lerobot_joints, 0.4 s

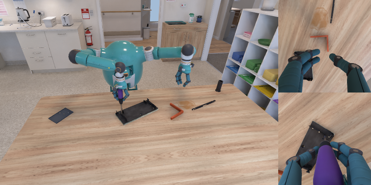R joints 131 47 -92 94 109 -82 -168, 500 -39 922, -1 -2 -100, -50 -86 2, 24, tips 0 -20 144, 12 22 146, -12 20 146. L joints 106 85 -54 87 -80 110 54, 522 379 1022, 0 0 -100, 91 41 0, 24, tips 0 21 145, 12 -20 147, -12 -20 147. Torso joints 385. Base. Camera 1442 -44 1586, -83 12 -55, 14 99 0
{"right_j1.pos": 131.1, "right_j2.pos": 47.3, "right_j3.pos": -91.6, "right_j4.pos": 94.5, "right_j5.pos": 108.9, "right_j6.pos": -81.8, "right_j7.pos": -167.7, "right_grip.pos": 19, "right_thumb_x.pos": 0.0, "right_thumb_y.pos": -20.0, "right_thumb_z.pos": 143.8, "right_index_x.pos": 11.5, "right_index_y.pos": 22.0, "right_index_z.pos": 145.8, "right_middle_x.pos": -11.5, "right_middle_y.pos": 20.2, "right_middle_z.pos": 145.7, "left_j1.pos": 106.1, "left_j2.pos": 85.1, "left_j3.pos": -54.0, "left_j4.pos": 87.3, "left_j5.pos": -80.2, "left_j6.pos": 110.1, "left_j7.pos": 54.4, "left_grip.pos": 19, "left_thumb_x.pos": 0.0, "left_thumb_y.pos": 20.9, "left_thumb_z.pos": 145.3, "left_index_x.pos": 11.5, "left_index_y.pos": -20.0, "left_index_z.pos": 146.5, "left_middle_x.pos": -11.5, "left_middle_y.pos": -19.8, "left_middle_z.pos": 146.7, "t1.pos": 384.7, "forward.pos": 0.0, "left.pos": 0.0, "turn_left.pos": 0.0}

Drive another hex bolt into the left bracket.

{"right_j1.pos": 130.4, "right_j2.pos": 47.8, "right_j3.pos": -91.6, "right_j4.pos": 94.6, "right_j5.pos": 108.8, "right_j6.pos": -81.7, "right_j7.pos": -168.2, "right_grip.pos": 7, "right_thumb_x.pos": 0.0, "right_thumb_y.pos": 6.2, "right_thumb_z.pos": 131.6, "right_index_x.pos": 11.5, "right_index_y.pos": -1.1, "right_index_z.pos": 136.7, "right_middle_x.pos": -11.5, "right_middle_y.pos": -1.4, "right_middle_z.pos": 136.1, "left_j1.pos": 106.0, "left_j2.pos": 85.1, "left_j3.pos": -54.0, "left_j4.pos": 87.3, "left_j5.pos": -80.2, "left_j6.pos": 110.0, "left_j7.pos": 54.4, "left_grip.pos": 19, "left_thumb_x.pos": 0.0, "left_thumb_y.pos": 21.6, "left_thumb_z.pos": 145.4, "left_index_x.pos": 11.5, "left_index_y.pos": -20.1, "left_index_z.pos": 146.5, "left_middle_x.pos": -11.5, "left_middle_y.pos": -20.6, "left_middle_z.pos": 146.8, "t1.pos": 384.8, "forward.pos": 0.0, "left.pos": -0.1, "turn_left.pos": 0.0}
